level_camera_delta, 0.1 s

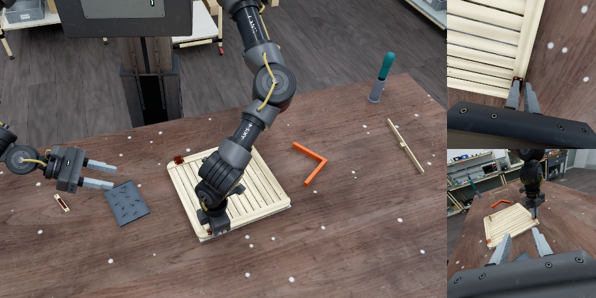R -291 801 623, 92 38 4, 4 0 -100, 43. L -17 969 567, -1 100 2, 40 2 -92, 11. Base. Camera 1007, 1 74 67, 100 -1 0

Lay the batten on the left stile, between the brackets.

R500500500 L500495500500500500500 B500500500
